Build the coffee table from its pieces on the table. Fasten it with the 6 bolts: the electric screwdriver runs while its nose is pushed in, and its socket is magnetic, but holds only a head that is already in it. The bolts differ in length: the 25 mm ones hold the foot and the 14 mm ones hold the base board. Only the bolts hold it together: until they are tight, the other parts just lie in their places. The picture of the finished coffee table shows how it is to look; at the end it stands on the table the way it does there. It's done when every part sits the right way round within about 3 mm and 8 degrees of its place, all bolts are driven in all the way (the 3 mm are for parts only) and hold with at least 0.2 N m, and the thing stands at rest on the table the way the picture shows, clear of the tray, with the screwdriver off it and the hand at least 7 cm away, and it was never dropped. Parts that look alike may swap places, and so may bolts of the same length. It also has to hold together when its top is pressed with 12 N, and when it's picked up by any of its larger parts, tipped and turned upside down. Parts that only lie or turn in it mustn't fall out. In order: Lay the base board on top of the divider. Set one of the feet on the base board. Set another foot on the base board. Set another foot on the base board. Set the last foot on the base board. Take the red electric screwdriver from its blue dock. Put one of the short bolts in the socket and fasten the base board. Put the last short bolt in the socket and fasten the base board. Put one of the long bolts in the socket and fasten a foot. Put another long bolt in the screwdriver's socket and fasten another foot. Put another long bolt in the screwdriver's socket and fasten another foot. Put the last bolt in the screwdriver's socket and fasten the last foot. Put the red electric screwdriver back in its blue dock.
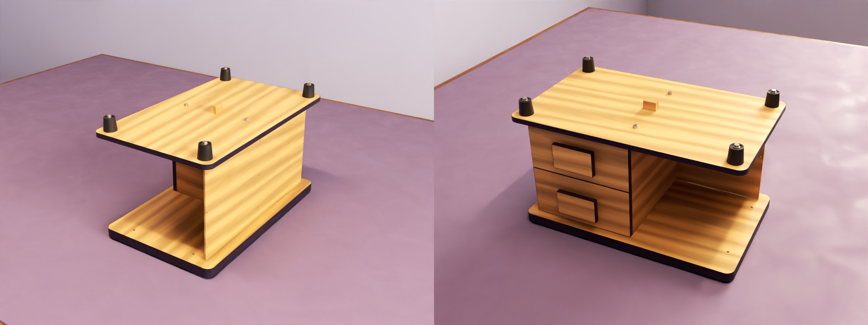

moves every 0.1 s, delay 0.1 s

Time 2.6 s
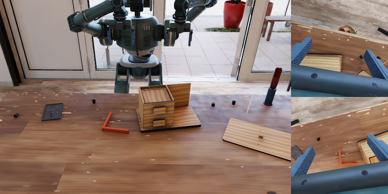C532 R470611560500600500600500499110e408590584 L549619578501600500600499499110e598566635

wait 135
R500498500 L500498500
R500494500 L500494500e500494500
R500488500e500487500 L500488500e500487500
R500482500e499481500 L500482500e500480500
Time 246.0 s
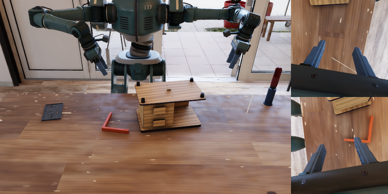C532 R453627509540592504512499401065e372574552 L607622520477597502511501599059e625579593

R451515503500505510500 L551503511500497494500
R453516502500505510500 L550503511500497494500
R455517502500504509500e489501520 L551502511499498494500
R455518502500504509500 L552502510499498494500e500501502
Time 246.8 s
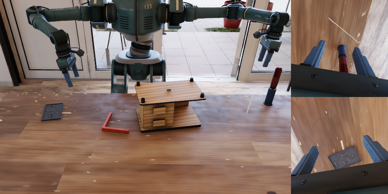C532 R413642510514599499497499400095e361578570 L650625529491600500505500600059e625577598

R461522502501504508500e497502510 L545506508500498495500
R468520502501503507500 L539506507500498496500
R478512501500502505500 L528503505499499496500
R486509501500502503500 L517504504
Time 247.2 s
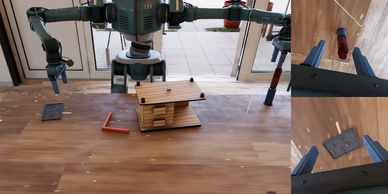C532 R397651511503600500492500400095e359579575 L669627534498600500501500600059e625578593

R493503500 L509501502
R497501500500500501500 L503500500500500499500
L500500499
hold
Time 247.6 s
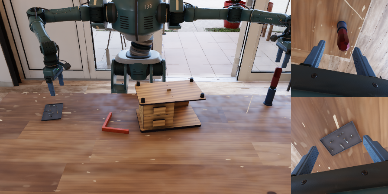C532 R393654512500600500491500400095e359580576 L674628535500600500501500600059e625579591

hold
hold
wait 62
R498502498500502500500 L501501501500502500500
R493506496500507500500 L502503502500505500500
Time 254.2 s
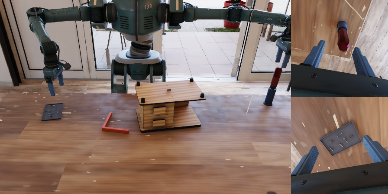C532 R393654511499600500491500400095e359580575 L674628535501600500501500600059e625579591

R486515493500513500460 L503506504500511500500
R480527491500518500460 L504509507500519500500
R477537490500521500460 L504515508500520500486
R477543491500522500460 L504523505500513500500
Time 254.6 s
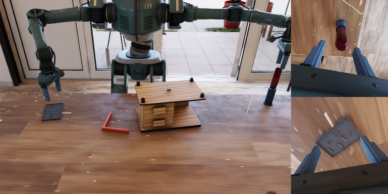C532 R386662508500600500470500405081e359581574 L676631537501600499521500598058e625579592

R480543492499519500460 L503529502500506500500
R483537494499514500460e505508488 L501531501
R488528497499508500460 L501528501
R495517498 L501524500
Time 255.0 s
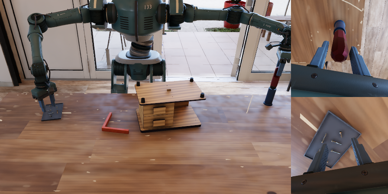C532 R378679505500600500448500415045e362586568 L677644538501600500530500595045e625580592

R499510500500501500500 L500518500
L500512500
R500501500 L500507500500500500460
L500503500500500500460
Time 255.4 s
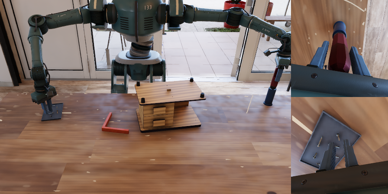C532 R378683505500600500446500416018e363587566 L677650538501600499530500596045e625582591

L500501500500500500460
L500500500500500500465
hold
hold
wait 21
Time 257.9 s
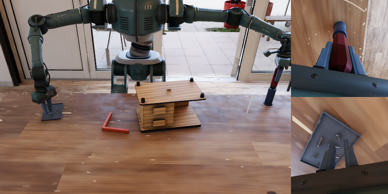C532 R378683505500600500446500416018e363587566 L677651538500600499530501596031e625582591

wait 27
R500500500500500500491 L500499501
R500502500 L500495501
R500505500 L500489501
R499508499 L500478500
R499508499 L500470499
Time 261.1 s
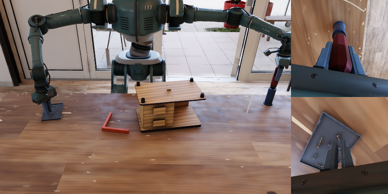C532 R378683505500600500446500416008e363588566 L677649538500600500530500596031e625582591

R499507499 L500466499
R500505499 L500466499
L499466499
L499468500
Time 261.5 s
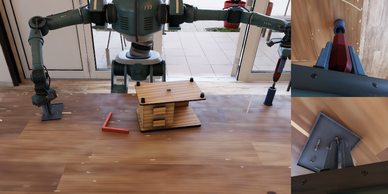C532 R377686504500600500446500416008e364589565 L677636538501600500530500596031e625580592

L499469500
L499472500
L499479500
L499486500
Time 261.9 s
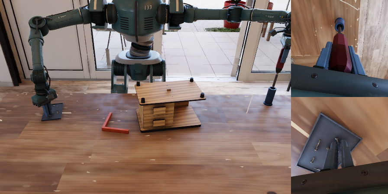C532 R377686504500600500446500416008e364589565 L677623538500600500530500596031e625579591

L499493500
hold
L500499500
hold
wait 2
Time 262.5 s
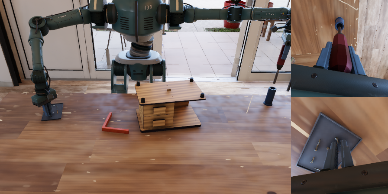C532 R377686504500600500446500416008e364589565 L677620538500600500530500596031e625579591

R499501500
R499503501
R500505501
R500506501
R500506501
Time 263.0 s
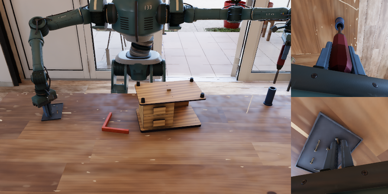C532 R377688505500600500446500416008e364590564 L677620538500600499530500596031e625579591

R500505501
R500500500
hold
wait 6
R500500500500500500492
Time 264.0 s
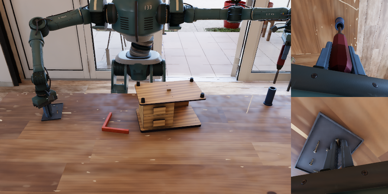C532 R377689505500600500446500416008e364590564 L677620538500600499530500596031e625579591

hold
hold
hold
hold
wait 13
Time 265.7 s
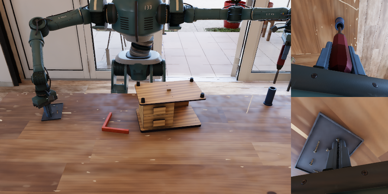C532 R377689505500600500446500416002e364590564 L677620538500600499530500596031e625579591

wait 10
R499498501 L500496500
R499494501 L500492500
R499487500 L500485500
R500477500 L500475500
R503467501500499500500 L499468500
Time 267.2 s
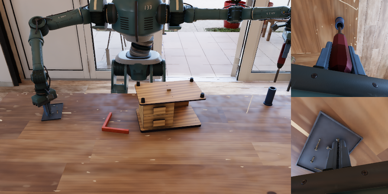C532 R377686505500600500446500416002e363589565 L677617538500600500529500596031e625579590

R508460502499498498500 L496466499
R514463503498497496500 L493471497500500501500
R520474502497496495500 L489481494
R523484502497496494500 L486488493501499501500e500493501
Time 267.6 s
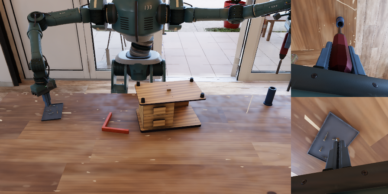C532 R380671506502600498448499414002e360584572 L675604538500600499530501596031e624577584

R524487501497496494500e498496506 L485491492501499501500e500490505
R525487501497496493500 L484491492500499502500e500489505
R526489503497495493500 L481492491500499502500e499491503
R526488501496495493500e498500505 L478492489501499503500e499490502
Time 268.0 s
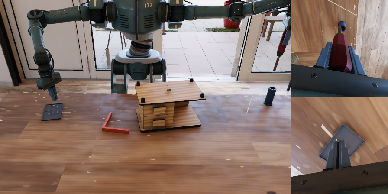C532 R391664506511599494454500411002e359582575 L669600534498600500528500596031e624574585

R527488502496495493500 L477492488501498503500
R532486503496493491500 L471490486501498503500e497489500
R540481504495490489500e498499503 L463488483501498504500e497486501
R545478504494487488500 L458486481501498504500e496485498
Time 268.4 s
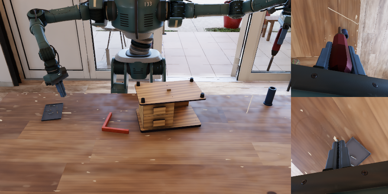C532 R403659507523597490461499408002e359581577 L659597529494600502526500597031e624570586

R547476505493485487500e499501500 L453484479501497505500
R546475503493483487500 L449478479501496505500
R546475500492482487500 L453482482501497505500
R548480502491481487500 L455491486501498505500
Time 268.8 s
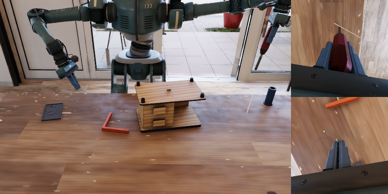C532 R422649509542590488481495402002e359581576 L641592520488599502522500597031e623565584

R550481504491481487500 L451492487501498504500e496494496
R550484505491481486500e506502482 L448493489500498504500
R551486504491481486500 L449494489500498504500
R547488503491484487500 L450497490500499504500
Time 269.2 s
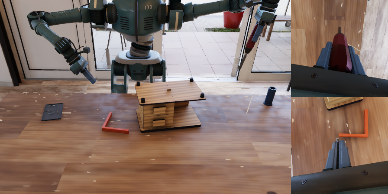C532 R443641511561579492507484402002e361583570 L621589515482598503519500598031e622563582

R541493504493486488500 L450500492501499504500
R529495503495490491500 L449498493500498504500e496492493
R518496501496494494500 L449497492500498504500
R509497500498497497500 L449496492500498504500
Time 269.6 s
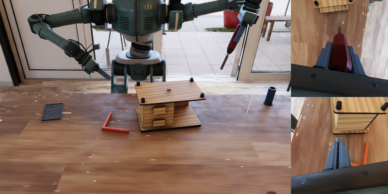C532 R460637512574567498524471407002e365586562 L600589511477597504517500599031e620560579

L450496491500498504500
L450496491500498504500e491486486
R500501501 L450498492500499504500
L450498493500499504500
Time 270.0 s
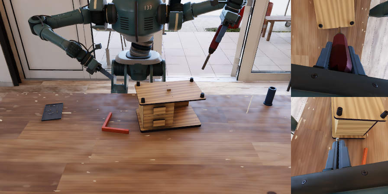C532 R463637512576565499526469408002e365587561 L578587508472596504514500599031e617555574

L451497492500498504500e487486484
L450497492500498504500
L448498493500498504500
L449500495500498504500e484487482
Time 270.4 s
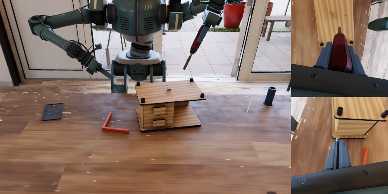C532 R463637512576565499526469408002e366587561 L558587505467594504511500599031e612549567

L451500497499498504500
L451501502499498505500
L451502506500498505500
L451504508500499505500e485491487
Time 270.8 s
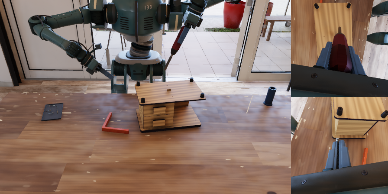C532 R463637512576565499526469408002e366586561 L537588504462593503508500600031e605544560

L450505508500498505500
L450506509500498506500
L451507510499498506500e481492486
L451506510499498505500
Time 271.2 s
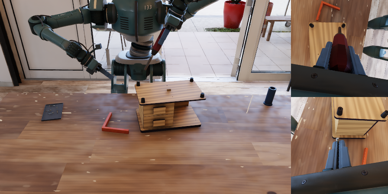C532 R463637512576565499526469408002e366586561 L516591508457590502505500600031e598541554

L452505510500498505500
L456504509500498505500
L462503507499499505500
L472501505499499504500e483494493
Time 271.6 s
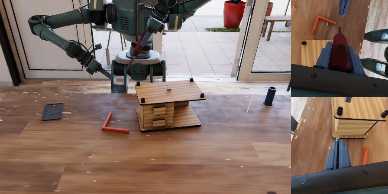C532 R463637512576565499526469408002e366586561 L497594512451587501501500600031e589537548

L482500503
R500499500 L489502501
L491507499
L493510499500500501500
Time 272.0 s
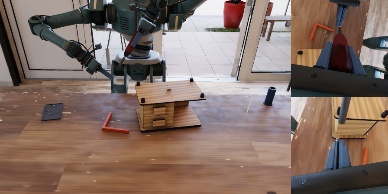C532 R463637512576565499526469408002e365587561 L488595513449586500500500600031e583535545

L493508499
L496504500
L498501500
hold
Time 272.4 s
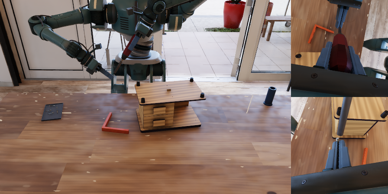C532 R463637512576565499526469408002e365587561 L485599513448586500500500600031e581536543

hold
hold
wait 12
R499498500
R498496499
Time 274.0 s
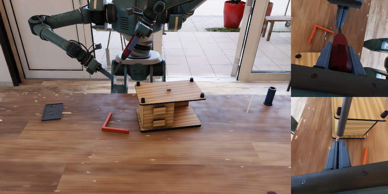C532 R463637512576565499526469408002e365587561 L485599513448586500500500600031e581536543

R499494499
R500494500
R502495500
R502495500
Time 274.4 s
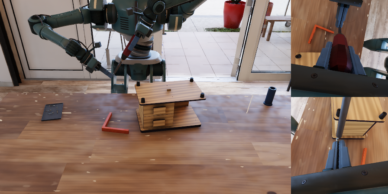C532 R463634512576565499525469408002e365586561 L485599513448586500500500600031e581536543

R502495499
R501495500
R499500500
hold
